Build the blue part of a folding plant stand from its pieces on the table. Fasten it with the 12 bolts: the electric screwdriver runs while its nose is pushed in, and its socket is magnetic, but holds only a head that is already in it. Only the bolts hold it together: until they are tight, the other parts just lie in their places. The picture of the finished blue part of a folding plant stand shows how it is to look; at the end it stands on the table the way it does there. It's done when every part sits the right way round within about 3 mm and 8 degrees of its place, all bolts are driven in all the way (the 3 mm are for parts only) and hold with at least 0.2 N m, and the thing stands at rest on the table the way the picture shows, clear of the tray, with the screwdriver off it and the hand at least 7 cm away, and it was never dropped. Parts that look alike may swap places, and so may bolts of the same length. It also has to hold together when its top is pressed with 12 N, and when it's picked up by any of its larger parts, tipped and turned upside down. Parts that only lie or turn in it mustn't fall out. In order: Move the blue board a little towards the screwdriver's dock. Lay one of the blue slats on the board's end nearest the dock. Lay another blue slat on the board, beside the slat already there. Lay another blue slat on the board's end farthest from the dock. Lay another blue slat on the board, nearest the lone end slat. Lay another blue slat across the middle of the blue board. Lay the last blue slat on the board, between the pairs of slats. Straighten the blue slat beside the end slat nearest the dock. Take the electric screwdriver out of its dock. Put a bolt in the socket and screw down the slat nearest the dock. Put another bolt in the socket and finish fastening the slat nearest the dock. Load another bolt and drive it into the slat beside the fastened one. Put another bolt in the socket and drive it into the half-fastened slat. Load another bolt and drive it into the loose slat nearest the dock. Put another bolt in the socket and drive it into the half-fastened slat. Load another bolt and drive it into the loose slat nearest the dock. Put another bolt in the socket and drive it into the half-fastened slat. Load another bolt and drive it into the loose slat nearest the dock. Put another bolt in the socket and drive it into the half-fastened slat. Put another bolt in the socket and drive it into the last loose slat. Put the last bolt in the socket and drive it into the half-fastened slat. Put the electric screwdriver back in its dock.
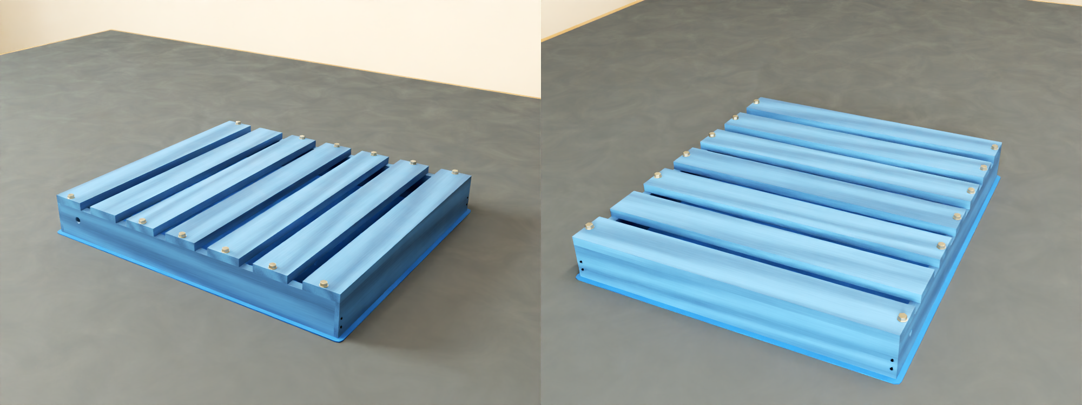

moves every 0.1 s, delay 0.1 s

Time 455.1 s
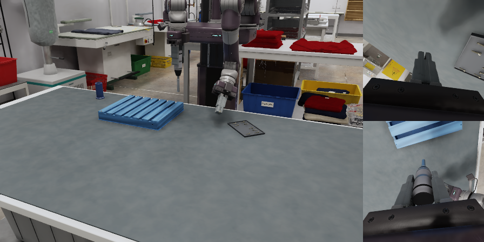C523 R495566563500600501547499588033e493463616 L535615550467567434592539494002e548510575

R503495500500489500500 L481491507480515498500
R507495500500486500500 L481491507479514497500
R514496498499483500500 L481490508478513497500
R522497496499481500500 L481490508478513498500
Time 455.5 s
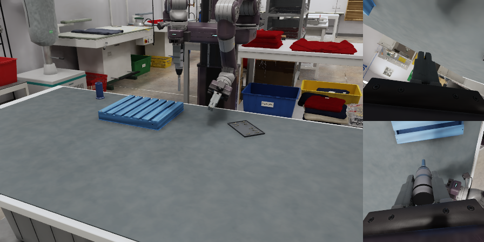C523 R498564563500600500530500596033e495462616 L527610552454547425589527463002e543519579

R531498493500481500500 L481491508478512498500
R535500491500484500500 L482491508479510498500
R533503492499487500500 L485492507482508499500
R528505495499490500500 L489494506486506499500
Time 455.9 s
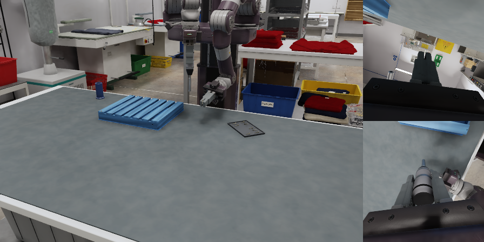C523 R511565559499600500503500600033e503466614 L519606556442524422581509443002e541529584

R519505497500494500500 L493496505491504499500
R511504498500496499500 L496497503494502500500
R504503500 L498498501497501500500
R500501501 L499499501
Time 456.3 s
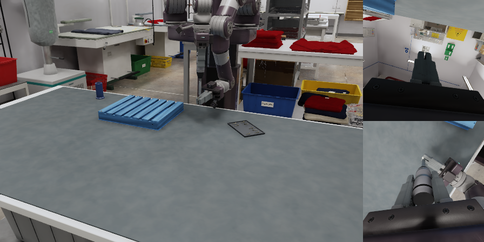C523 R519567557500600500494500600033e506469612 L516605557438514423578501438002e541532585

hold
R500498502
hold
hold
hold
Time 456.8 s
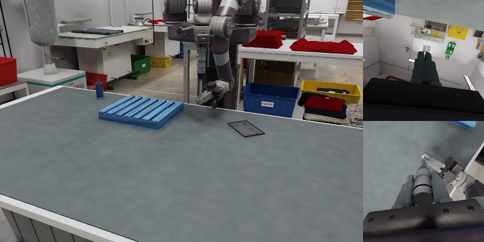C523 R519568557500600500494500600033e506469612 L516605557438514423578500438002e540532585

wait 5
R498499501
R496500501
R494501502
R493502502
R496501502
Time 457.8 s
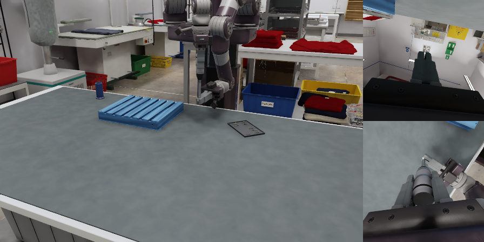C523 R517569557500600500494500600033e505470612 L516605557438514423578500438002e540532585

R498501502
hold
R500500501
hold
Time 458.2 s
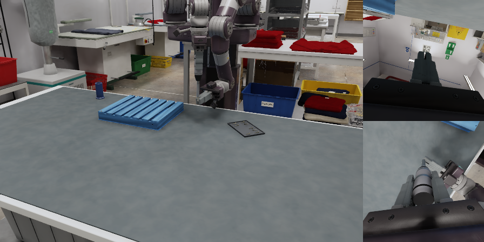C523 R516570557500600500494500600033e505470612 L516605557438514423578500438002e541532585

hold
R500499502
hold
hold
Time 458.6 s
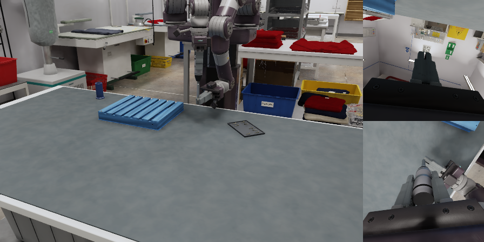C523 R516570557500600500494500600033e505470612 L516605557438514423578500438002e541532585

L500498501
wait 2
R500500501500506500500
R499500501500516500500
R499500502500521500500
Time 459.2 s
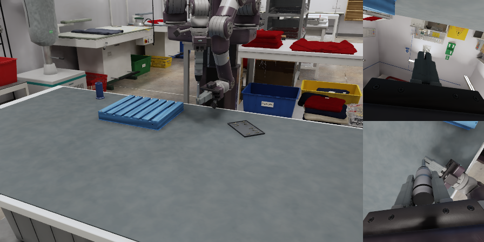C523 R516570557500600500506500600033e505470612 L516605557438515423578500438001e541532585

R499499502500521500500
R500499502500521500500
R500500502500521500500
R500500502500521500500
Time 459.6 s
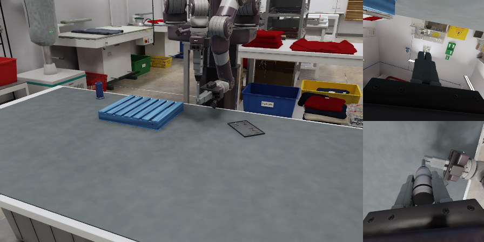C523 R516570557500600499538501593033e505470612 L516605557438515423578500438002e541532585

R500499502500521500500
R500499502500521500500
R500499501500521500500
R499499501501521500500
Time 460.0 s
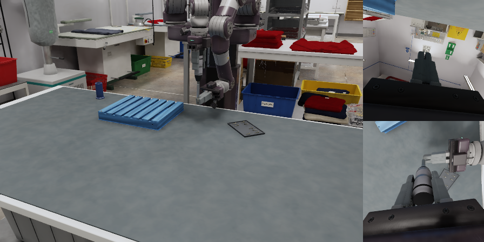C523 R516570557500600499566501575033e505470612 L516605557438514423578500438001e541532585

R499499501501521500500
R500499502500521500500
R500499502500521501500
R500499502500521500500
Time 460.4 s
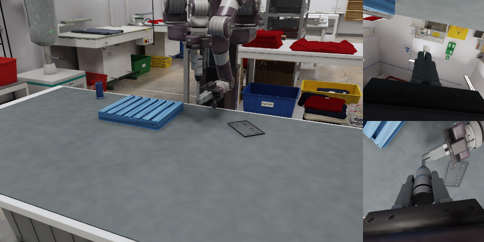C523 R516570557500600499585501553033e505470612 L516605557438514423578500438002e541532585

R499499502500520500500
hold
R500499501501497501500
R500499501501493501500
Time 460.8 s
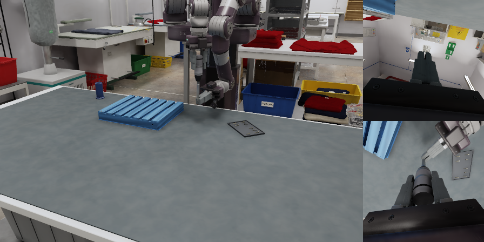C523 R516570557500600500593500536033e505470612 L516605557438514423578500438002e541532585

R500499502500496500500
hold
hold
hold
hold
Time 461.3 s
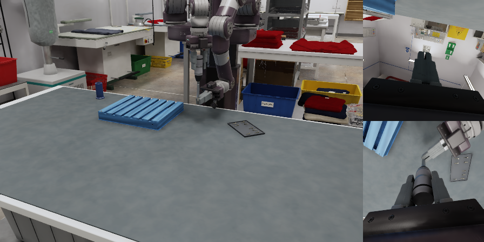C523 R516570557500600499592500539033e505470612 L516605557438514423578500438002e541532585

hold
R499498502
R499497502
hold
R500498501501495501500
R500499501500487500500
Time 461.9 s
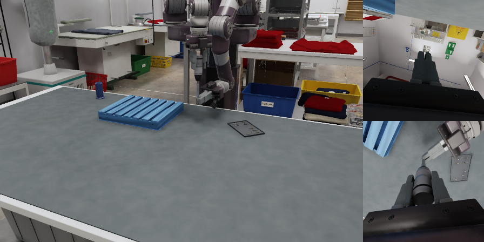C523 R516570557499600500591501542033e505470612 L516605557438514423578500438002e541532585

R500499501499481500500
R499498501500479500500
R500498501500479500500
R500499501500479500500
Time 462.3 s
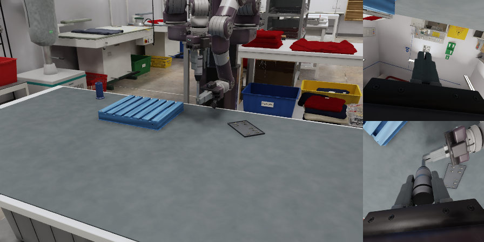C523 R516570557500600500574500568033e505470612 L516605557438514423578500438002e541532585

R500499502500485500500
R500498501500500500500
R500498501500507500500
R500499501500505500500
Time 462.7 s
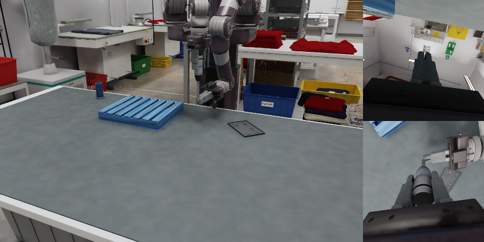C523 R516570557500600500568500573033e505470612 L516605557438514423578500438002e541532585

hold
hold
R499498502
hold
hold
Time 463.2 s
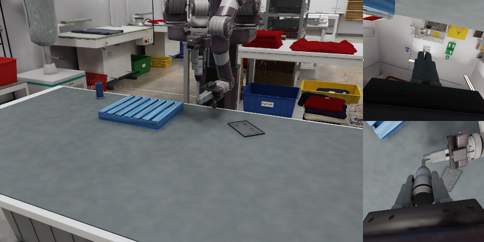C523 R516570557500600500570500572033e505470612 L516605557438514423578500438002e541532585

R500499500
hold
R501500501
R502499502
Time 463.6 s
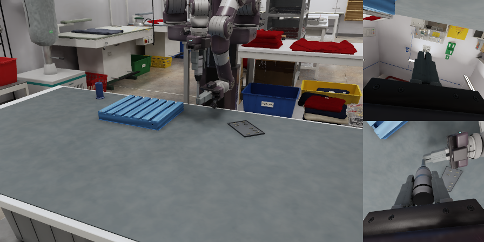C523 R516570557500600500570500572033e505471611 L516605557438514423578500438002e541532585

R501499504
R499499504
R497499503500500500500
R497499501
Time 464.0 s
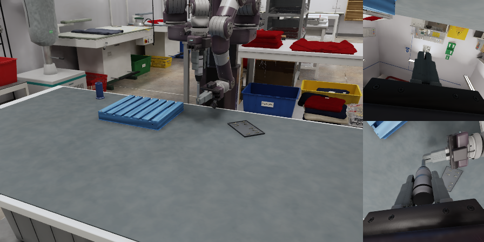C523 R516570557500600499570501572033e505470612 L516605557438514423578500438002e541532585

R498499499
R500499499501498501500
R501499501500491501500
R500499503499483501500
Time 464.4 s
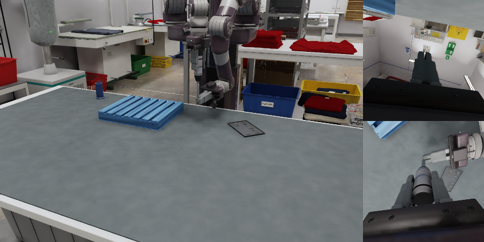C523 R516570557500600500567500574033e505471611 L516605557438514423578500438002e540532585

R500499503500479501500
R500499502500478501500
R499499501500479500500
R499499501500479500500
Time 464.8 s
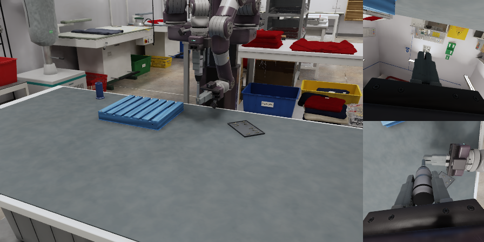C523 R516570557499600499540501591033e505470612 L516605557438514423578500438002e541532585

R500499501500479501500
R500499502500479501500
R500498502501479500500
R499498501501479500500
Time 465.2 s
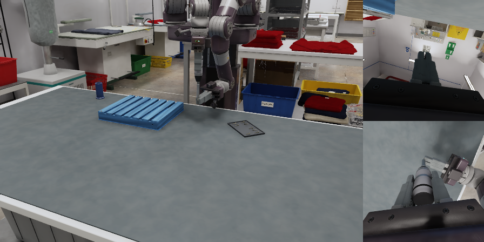C523 R516570557500600499509501600033e505470612 L516605557438514423578500438001e541532585

R500498501500479500500
R500498502500479501500
R500498502500479501500
R499498502500479500500
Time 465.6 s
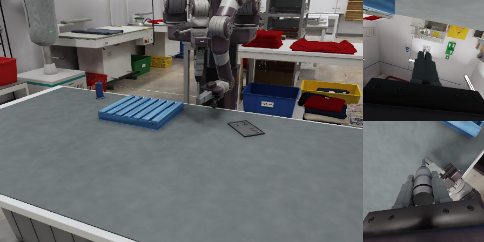C523 R516570557500600499476501597033e505470612 L516605557438514423578500438001e541532585

R499498502500479500500
R500498501500482501500
R500498501501494501500
R500498501500506500500
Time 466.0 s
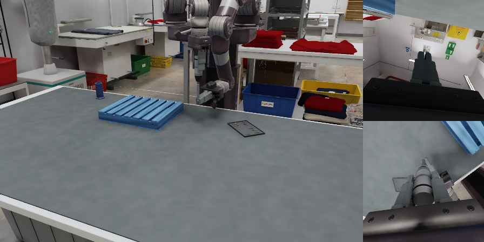C523 R516570557500600499450500587033e505471612 L516605557438514423578500438002e540532585

R499498502500506500500
hold
hold
hold
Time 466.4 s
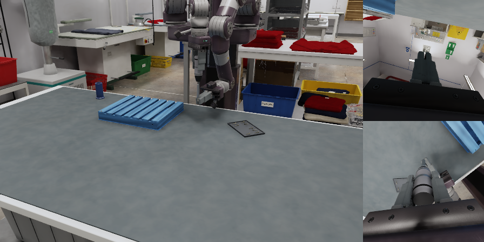C523 R516570557500600499455501590033e505470612 L516605557438514423578500438002e541532585

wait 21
L500500501500500500514
L500500501500500500510
hold
hold
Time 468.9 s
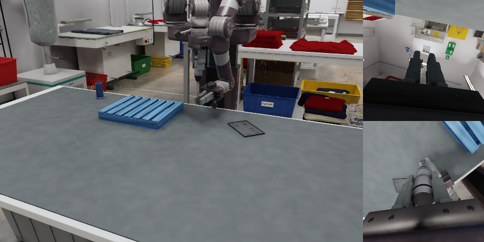C523 R516570557500600500455500590033e505470612 L516605557438514423578500438012e541532585

hold
R500498501 L500498502
R500496501 L501498503
R500494501 L502499504
R500492502 L503498505
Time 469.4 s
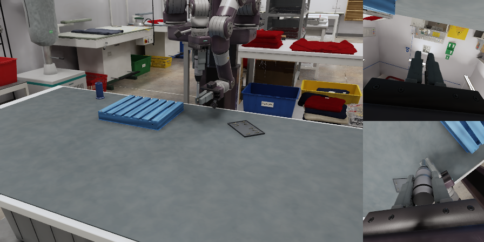C523 R516570557500600500455500590033e505470612 L517605557438514423578500438012e541532585

R499490502500501500500 L505499505501500500500
R496489502500503500500 L506501504503499501500
R490489504500507500500 L508504500507497502500
R483490507500512500500 L509507494511494503500
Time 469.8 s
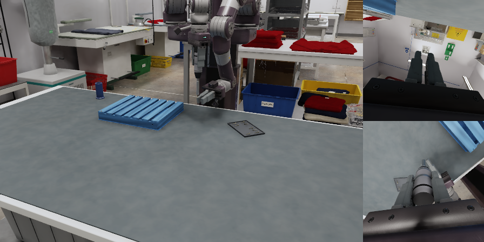C523 R515566557500600500459500591033e504467613 L519605559439517422579504439012e542531585

R474492509500516500500 L510511488515492505500
R467494511500520500500 L512514484518490506500
R461497511500522500500 L513516481520488506500
R457500511500521501500 L514516481521487506500
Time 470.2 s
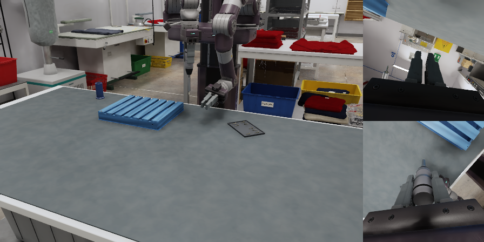C523 R502563561500600499485501599033e496463616 L524611552447531421585524453012e545527580

R455503510500518501500 L516515483521486507500
R453506509501514501500 L517513486521485507500
R452507507500511500500 L518511487520485507500
R451508506500509500500 L520510489519484506500
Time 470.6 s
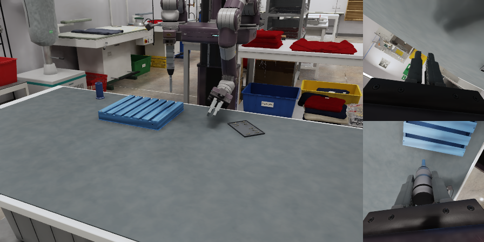C523 R482566565499600500510500599033e485463617 L531618545460551424588544483012e549521575

R451508506500509501500 L520508490518483506500
R450509505500509501500 L520507492518482507500
R451510505500508501500 L521505493518481507500
R451510505500508501500 L522504494517481506500
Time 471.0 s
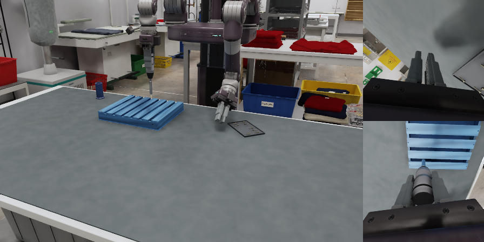C523 R460570567500600500524500597033e473467616 L540622540472568432582553520012e554514571

R451509505500508501500 L523503497516480506500
R450510506499508501500 L523502499516479506500
R451510506499508501500 L522501499516480506500
R452510505500509500500 L521502501515480506500
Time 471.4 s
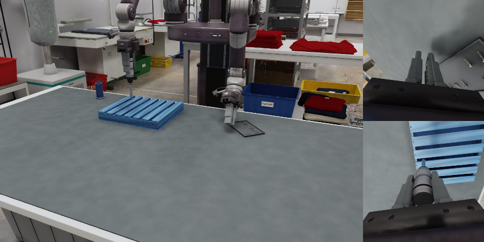C523 R438576569499600500536500593033e460474616 L550624538484582444565551557012e560507568

R457511504500508500500 L521501502514479505500
R465512504500506501500 L521501504514479505500
R475511503499504501500 L520500505514479505500
R484511502499502501500 L520499506514478504500
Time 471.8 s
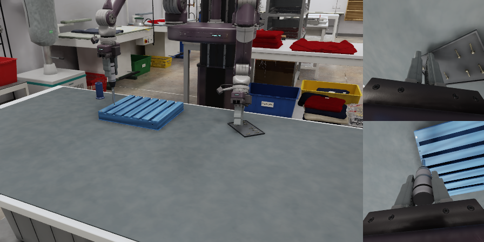C523 R421581570500600501546500589033e451482617 L559625539492591460538540584012e566503566

R491510501500501501500 L520498507513478504500
R498509501 L519497508512479503500
R501506501 L519496508513478502500
R501503500 L518496510513477502500
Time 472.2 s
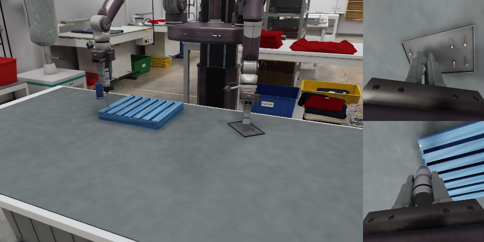C523 R417586571499600501548500588033e449486616 L568625542498597478505522597012e571499565

L517497510512479502500
L515498510511481501500
L512501509508484501500
L510505507506488500500
